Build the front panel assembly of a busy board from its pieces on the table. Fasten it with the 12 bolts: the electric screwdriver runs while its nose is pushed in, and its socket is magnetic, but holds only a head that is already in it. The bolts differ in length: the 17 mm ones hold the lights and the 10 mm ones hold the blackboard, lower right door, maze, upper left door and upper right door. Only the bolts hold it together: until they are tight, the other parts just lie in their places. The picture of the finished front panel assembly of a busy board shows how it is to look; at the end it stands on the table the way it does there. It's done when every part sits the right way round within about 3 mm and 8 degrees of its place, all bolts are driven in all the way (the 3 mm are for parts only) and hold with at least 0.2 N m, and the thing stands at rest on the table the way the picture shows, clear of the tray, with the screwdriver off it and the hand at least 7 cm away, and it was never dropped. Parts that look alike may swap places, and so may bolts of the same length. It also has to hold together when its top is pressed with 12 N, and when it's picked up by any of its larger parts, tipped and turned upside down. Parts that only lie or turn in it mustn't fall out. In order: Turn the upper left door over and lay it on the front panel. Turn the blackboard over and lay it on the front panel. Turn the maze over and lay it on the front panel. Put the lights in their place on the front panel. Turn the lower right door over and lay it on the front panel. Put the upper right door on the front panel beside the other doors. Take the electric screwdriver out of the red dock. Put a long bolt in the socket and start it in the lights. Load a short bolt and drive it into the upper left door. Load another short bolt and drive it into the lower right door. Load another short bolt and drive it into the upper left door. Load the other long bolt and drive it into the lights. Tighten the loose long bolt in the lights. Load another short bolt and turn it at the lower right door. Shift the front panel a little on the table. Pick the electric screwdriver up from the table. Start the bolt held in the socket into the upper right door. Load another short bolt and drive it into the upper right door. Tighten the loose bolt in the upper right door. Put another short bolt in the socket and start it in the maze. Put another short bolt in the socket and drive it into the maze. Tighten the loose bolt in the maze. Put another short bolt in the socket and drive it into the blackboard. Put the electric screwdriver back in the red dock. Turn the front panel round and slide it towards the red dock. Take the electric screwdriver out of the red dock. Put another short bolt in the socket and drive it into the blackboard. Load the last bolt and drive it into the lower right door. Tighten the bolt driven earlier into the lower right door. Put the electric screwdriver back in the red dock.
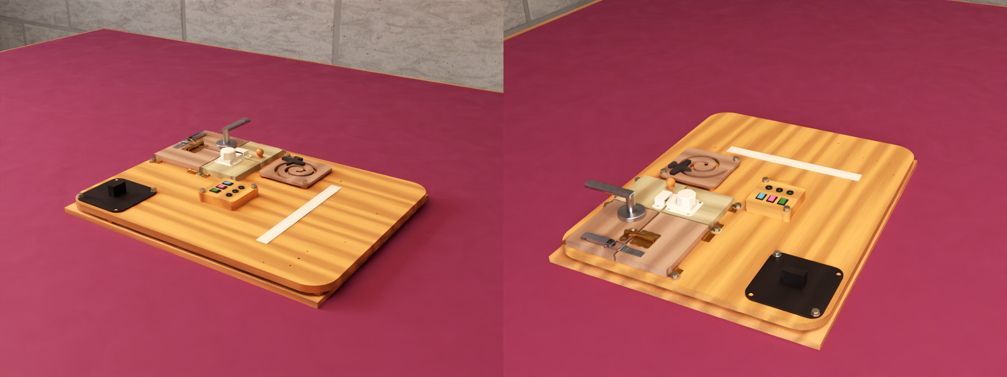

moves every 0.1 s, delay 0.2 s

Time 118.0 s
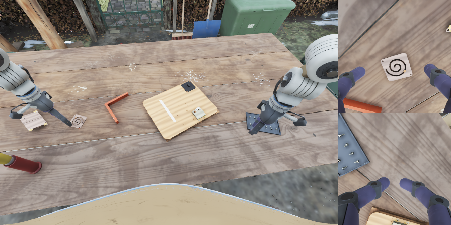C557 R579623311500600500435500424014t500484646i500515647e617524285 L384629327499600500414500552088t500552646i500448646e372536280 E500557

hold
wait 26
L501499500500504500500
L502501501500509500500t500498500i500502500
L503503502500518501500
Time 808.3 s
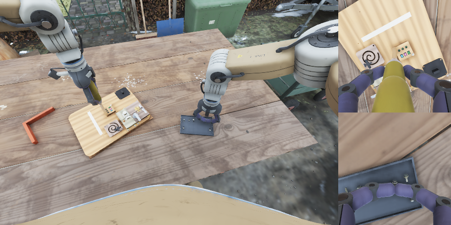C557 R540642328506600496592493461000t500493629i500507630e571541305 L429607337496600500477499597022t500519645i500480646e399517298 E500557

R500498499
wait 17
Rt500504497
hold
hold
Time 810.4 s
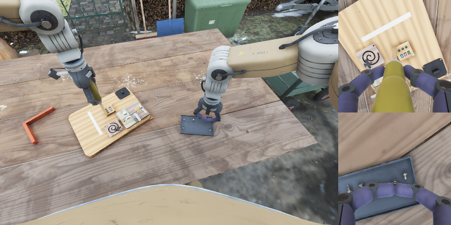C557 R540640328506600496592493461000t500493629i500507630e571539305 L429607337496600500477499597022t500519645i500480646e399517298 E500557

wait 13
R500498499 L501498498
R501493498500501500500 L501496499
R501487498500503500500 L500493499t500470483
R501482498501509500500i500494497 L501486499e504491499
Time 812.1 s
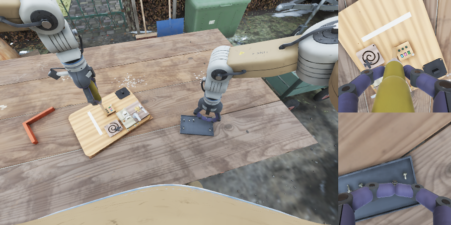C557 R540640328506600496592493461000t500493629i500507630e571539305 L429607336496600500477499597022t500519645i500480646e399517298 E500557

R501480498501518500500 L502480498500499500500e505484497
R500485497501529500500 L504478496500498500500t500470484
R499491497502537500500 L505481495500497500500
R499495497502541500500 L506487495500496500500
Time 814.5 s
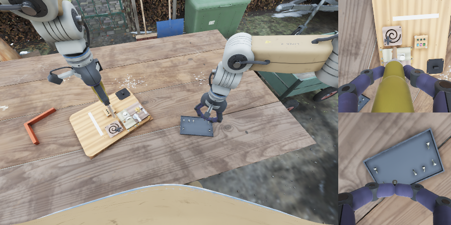C557 R537629325494600497421497561000t500493629i500507630e584538303 L444592325498600501440498580022t500519645i500480646e404504294 E500557

R494498495496530504500e505505498 L507495493500494500500
R489497494496522507500 L507496494500494500500
R485496492497514509500 L508496494500495499500e506496499
R484497491498509510500 L508495493500495499500
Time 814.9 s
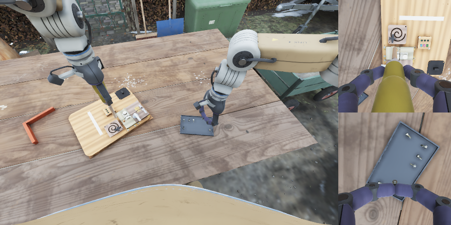C557 R535628323489599496466500594000t500493629i500507630e587540302 L446590323497600501433497574022t500519645i500480646e405503294 E500557

R483496491498507511500 L507494493501494500500e506494498
R483496491498507512500 L507494493501494500500
R483497491498506512500 L508495493500494499500
R483497491498506512500 L507495493500494499500
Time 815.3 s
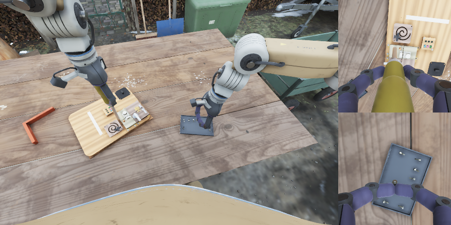C557 R527626320474596495482500598000t500493629i500507630e591544300 L450589321498600502427497569022t500519645i500480646e407500293 E500557

R483497491498506512500 L507495493500495500500
R484497491499505512500 L507495493500495500500
R484497492500505512500 L508495493500494500500
R484497492500505512500 L508495493500494499500
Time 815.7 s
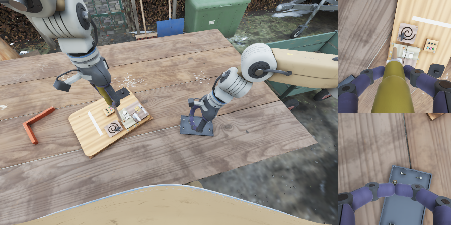C557 R520626317458591496491501600000t500493629i500507630e597549297 L453588318498600502422497562022t500519645i500480646e408499293 E500557

R484497491499505512500 L507495494500494499500
R485498492499505511500 L507495494500494500500
R485498492500505512500 L507494493500495500500
R486498492501505512500 L507494493500495500500
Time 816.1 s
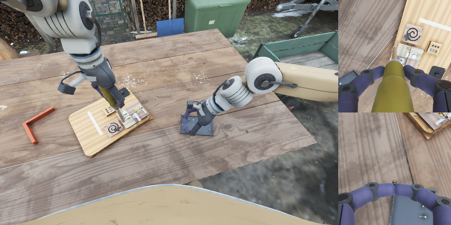C557 R513625314444583499498500600000t500493629i500507630e601556293 L455586316498600502417498556022t500519645i500480646e410499293 E500557

R486498492501504512500 L507495493500494499500
R486498493501503512500 L507495493500494499500
R486498493501504512500 L507495494500494500500
R486498492501504512500 L507494494500494500500
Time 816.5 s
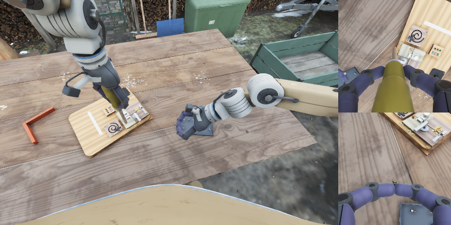C557 R506624311431573503505500600000t500493629i500506630e605563288 L459585314498600502413498549022t500519645i500480646e411498294 E500557

R487498492501503512500 L507494493500495499500
R488498493501503512500 L507495493500495499500
R488498494502503512500t500505496 L507496493500494500500
R489498494502503511500 L507495493500494500500e507495497
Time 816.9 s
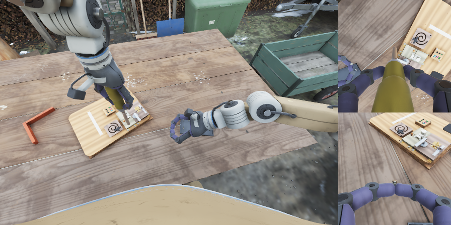C557 R499624309419558508510501599000t500493629i500506630e606571283 L462583311499600502408498540022t500519645i500480646e413497294 E500557

R489498494502503511500 L507494493500494499500
R490498494502502512500 L506494493500494499500e506493496
R490499494502502512500 L506495494500494500500
R490499494502502511500 L507495494500495500500
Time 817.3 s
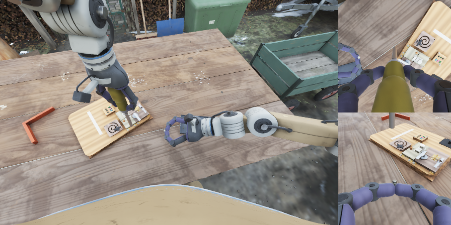C557 R494623307412546512514500599000t500493629i500506630e607578277 L465581309499600502406498533022t500519645i500480646e415495293 E500557

R491499495502502511500 L508495494500495499500
R492499496502502511500 L509496494500495499500e508497499
R493499496502502511500 L511498495500496500500
R494499496502501511500 L515499497
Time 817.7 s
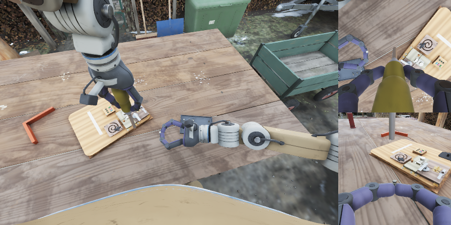C557 R489622305405528516517500599000t500493629i500506630e605584272 L468580307499600502403499524022t500519645i500480646e418493292 E500557

R495499496502501511500 L518499498
R494500497502501510500 L519500499
R494500497502500509500 L519502499
R496499497501500507500 L517503499
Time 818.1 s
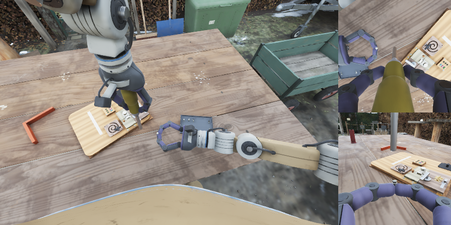C557 R487622304403514518518500598000t500493629i500506630e602590267 L474580306499600501402499520022t500519645i500480646e424493292 E500557

R497499498501501505500 L515504499
R498499498 L512505498
Ri500495498 L510506498
L507505499
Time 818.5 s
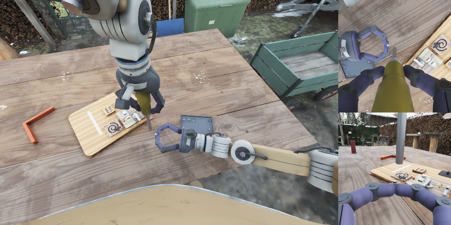C557 R485622303402501519519501598000t500493629i500506630e598594264 L482582306499600501402499520022t500519645i500480646e432495294 E500557

L504503499
hold
hold
hold
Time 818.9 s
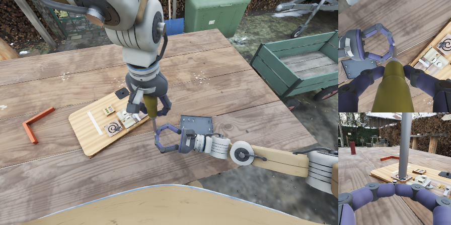C557 R485622303402500520520501598000t500493629i500506630e598594264 L486585305499600501402499520022t500519645i500480646e436497294 E500557

hold
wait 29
L499498498500496500500
L499499496500489500500
L499500494501485500500
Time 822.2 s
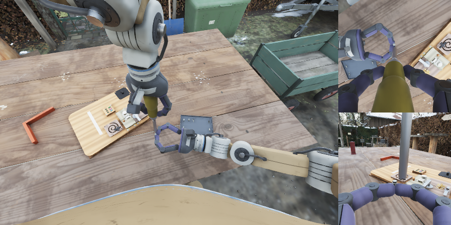C557 R485622303402500520520501598000t500493629i500506630e598594264 L486585305499600501402499520022t500519645i500480646e436497294 E500557

L499500493500484500500
L499499494500484500500
R499498499 L499499496500484500500e501501500
Re500498504 L500499498500484500500
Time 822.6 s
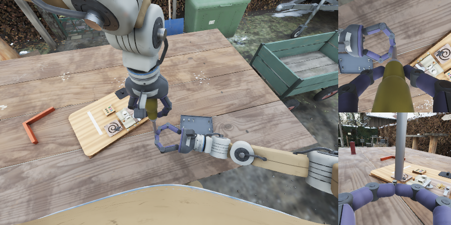C557 R485622303402500520520501598000t500493629i500506630e598594264 L486586304499600502400499501022t500519645i500480646e436498295 E500557

L500499499500484500500
L500499499500484499500
L500499498500484499500
L499499498500488500500
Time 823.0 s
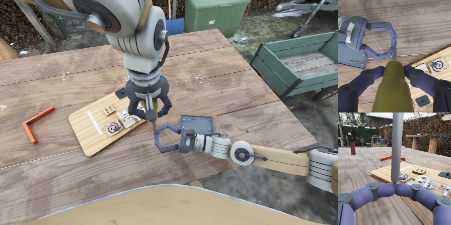C557 R485622303402500520520500598000t500493629i500506630e598593265 L486586303498600501403498477022t500519645i500480646e436498296 E500557

L499499498500494500500
L498499498
hold
L498499499
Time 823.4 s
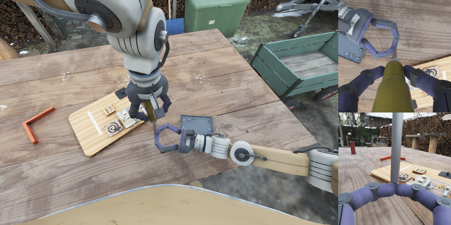C557 R485622303402500520520501598000t500493629i500506630e598593265 L486586303498600501408499460022t500519645i500480646e436500296 E500557

L498499500
L499499500
hold
L500499499
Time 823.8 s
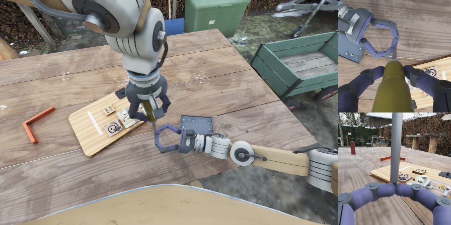C557 R485622303402500520520501598000t500493629i500506630e598593265 L486586303499600501408499460022t500519645i500480646e435500296 E500557

L501499498
L500499497
hold
L498499498
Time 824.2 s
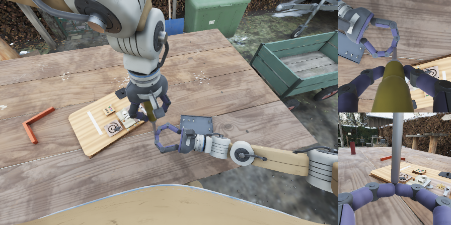C557 R485622303402500520520501598000t500493629i500506630e598593265 L486587303498600501408499460022t500519645i500480646e436500296 E500557

L498499499500500500500
hold
hold
L500499499
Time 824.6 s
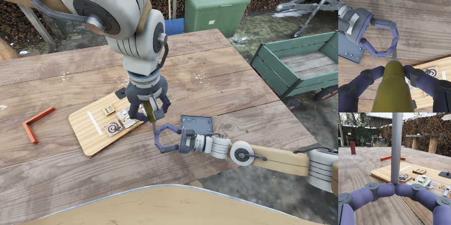C557 R485622303402500519519501598000t500493629i500506630e598593265 L486587303498600501408499460022t500519645i500480646e436500296 E500557

hold
hold
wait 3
L499498498500503500500
L498498498500510500500
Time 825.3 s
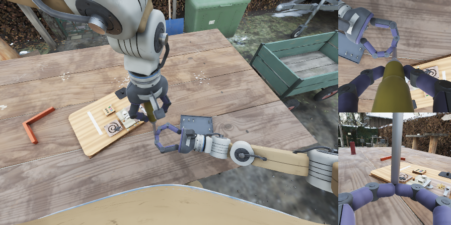C557 R485622303402500520520501598000t500493629i500507630e598593265 L486587303498600501408499460022t500519645i500480646e436500296 E500557

L498498499500516500500
L499498499500517500500
L499498499500517500500
R500499499 L499498499500518500500e499496498
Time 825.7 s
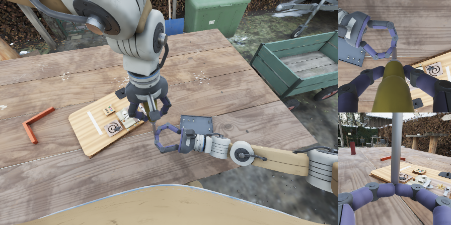C557 R485622303402500520520500598000t500493629i500507630e598593265 L486587303498600501404499473022t500519645i500480646e436499296 E500557

L499498499500518500500
L499498498500517500500
L499498499500517500500
L499498499500518500500
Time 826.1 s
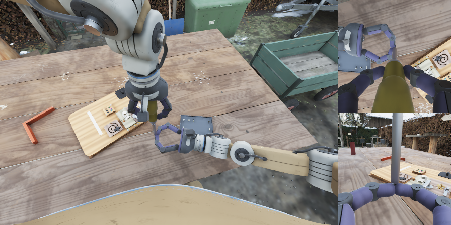C557 R485622303402500520520500598000t500493629i500507630e598593265 L486587303499600502400499499022t500519645i500480646e436498295 E500557

L499498499500518500500
L499498499500518500500
L500498499500518500500e500496498
L499498499500517500500
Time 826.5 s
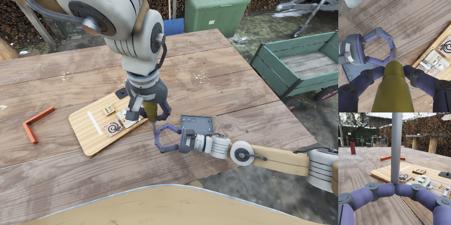C557 R485622303402500520520501598000t500493629i500507630e598593265 L486587303499600502403499525022t500519645i500480646e435497295 E500557

L499498499500518500500
L499498499500518499500
L499498499500517499500
L499498499501517500500
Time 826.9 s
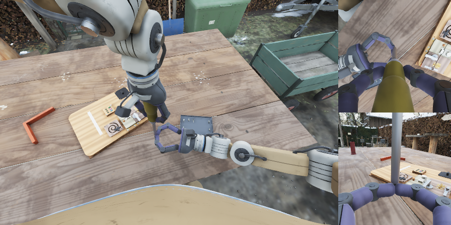C557 R485622303402500520520500598000t500493629i500507630e598593265 L486587303500600501414499551022t500519645i500480646e435496294 E500557

L499498499501518500500
L499499498500518500500e501496497
L499499499500512500500
L500498499500498500500
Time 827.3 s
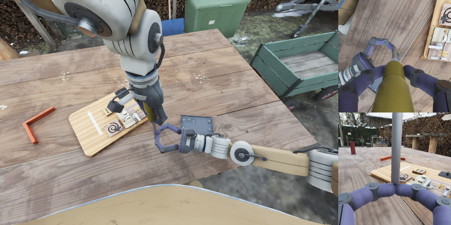C557 R485622303402500520520501598000t500493629i500507630e598593265 L486587303501600502430499571022t500519645i500480646e435495294 E500557

L500498499500487500500
Rt500504497i500494497 L500498499500482499500
L499498499500482499500
L499498499500482500500
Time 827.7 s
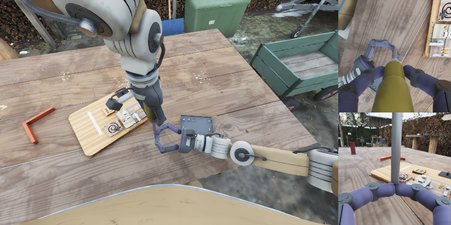C557 R485622303402500520520501598000t500493629i500507630e598593265 L486587303500600501431499572022t500519645i500480646e435495293 E500557

L499498499500482500500
L499498498501482500500
L499499498501482500500
L499499499500482500500
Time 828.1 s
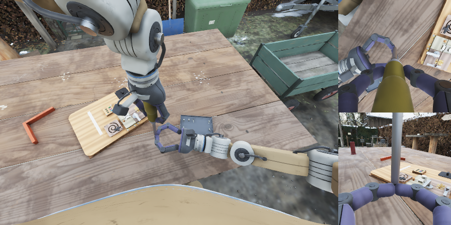C557 R485622303402500520520501598000t500493629i500506630e598593265 L486587303500600501416499554022t500519645i500480646e435496294 E500557

L499498499500482500500
L499498499500483500500
L499498498500483500500e501501500
L499498498500482500500
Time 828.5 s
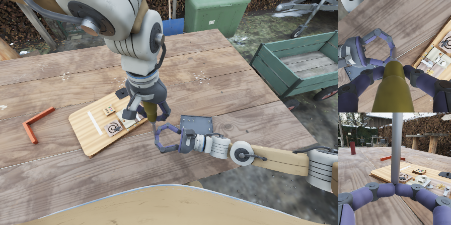C557 R485622303402500520520501598000t500493629i500506630e598593265 L486587303499600502403499526022t500519645i500480646e435498295 E500557

L500498499500482500500
L500499499500482500500
L500499499500482500500
L499498499500483500500
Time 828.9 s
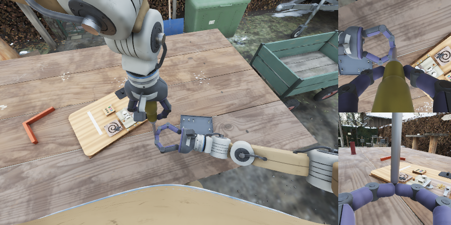C557 R485622303402500520520501598000t500493629i500506630e598593265 L486587303499600501400499500022t500519645i500480646e435498295 E500557

L499498499500483500500
L499498499500482500500
L499498499500485500500e501500500
L499498498500492500500
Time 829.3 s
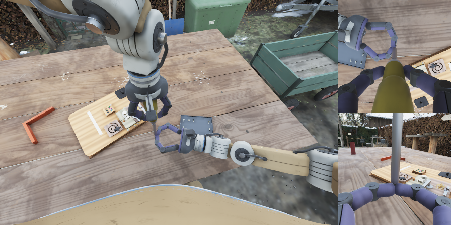C557 R485622303402500520520500598000t500493629i500506630e598593265 L486587303499600501404499474022t500519645i500480646e436500296 E500557

L499498498
hold
L499497499
hold
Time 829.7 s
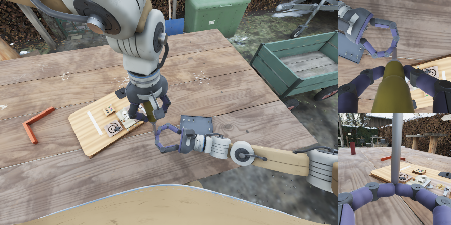C557 R485622303402500520520500598000t500493629i500506630e598593265 L486587303498600501408499460022t500519645i500480646e436500296 E500557

L499497499
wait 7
L499499500
L500499499
hold
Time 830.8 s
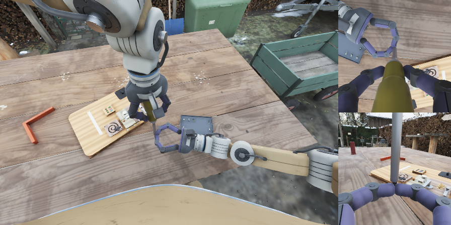C557 R485622303402500520520501598000t500493629i500506630e598593265 L486586303498600501408499460022t500519645i500480646e436499296 E500557

L500498497
hold
L498498498
L497498499
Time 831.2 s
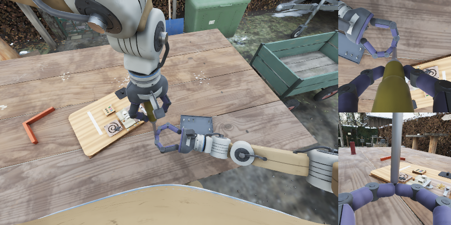C557 R485622303402500520520501598000t500493629i500506630e598593265 L486587303498600501408499460022t500519645i500480646e436500296 E500557

L498498500
hold
L500499499
hold
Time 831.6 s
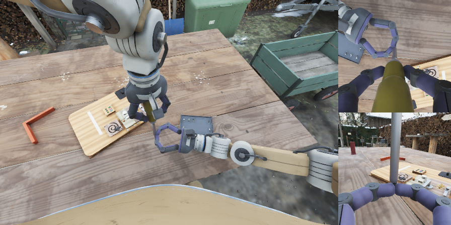C557 R485622303402500520520501598000t500493629i500506630e598593265 L485587303498600501408499460022t500519645i500480646e436500296 E500557

hold
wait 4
L499498499501501500500
L499498499501507500500
L500498498500514500500
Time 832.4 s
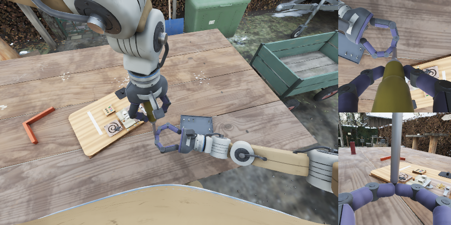C557 R485622303402500520520501598000t500493629i500506630e598593265 L486587303498600501408499460022t500519645i500480646e436500296 E500557

L499498498500517500500
L499498499500518500500
L499498499500518500500
L499498499500518500500
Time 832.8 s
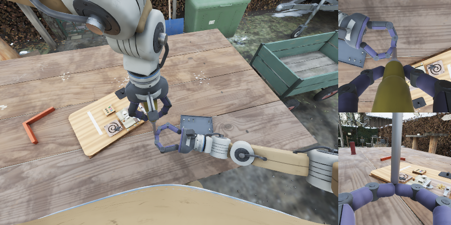C557 R485622303402500519519501598000t500493629i500506630e598593265 L486587303498600502403499476022t500519645i500480646e436499296 E500557

L499498499500518500500
L499498498500518500500e500496498
L499498498500517500500
L499498499500517500500
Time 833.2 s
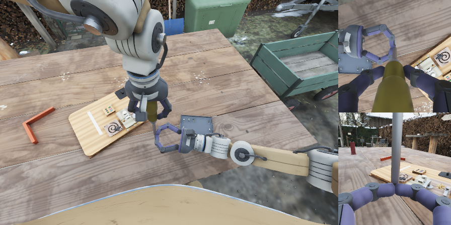C557 R485622303402500520520501598000t500493629i500506630e598593265 L486587303499600502400499504022t500519645i500480646e435498295 E500557

L499498499500518500500
L500498499500518500500
L499498499500518500500
L499498499500518499500
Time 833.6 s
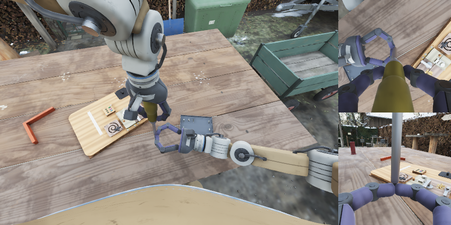C557 R485622303402500520520501598000t500493629i500506630e598593265 L486587303499600502405499530022t500519645i500480646e435497295 E500557

L499498499500517499500
L499498499500517500500e500496497
L499498499500517500500
L499498499501518500500
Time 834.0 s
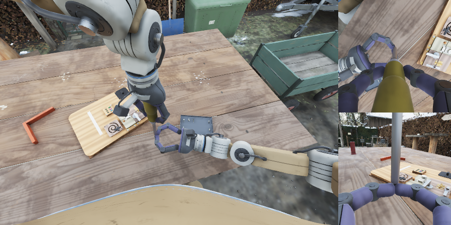C557 R485622303402500520520501598000t500493629i500506630e598593265 L486587303500600501416500554022t500519645i500480646e435496294 E500557

L499498498500518500500
L499498498500515500500
L499498499500502500500
L499498499500489500500
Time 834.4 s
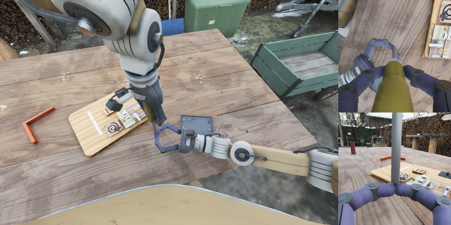C557 R485622303402500520520501598000t500493629i500506630e598593265 L486587303501600502431499572022t500519645i500480646e435495293 E500557

L500498499500483500500
L500499499501482500500
L500499499500482500500
L500498499500482499500e500501501
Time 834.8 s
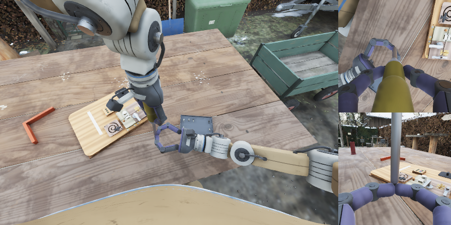C557 R485622303402500520520501598000t500493629i500506630e598593265 L486587303500600501430499571022t500519645i500480646e435495294 E500557

L499498499500482499500
L498498499500483500500
L499498499500482500500
L499498498500482500500
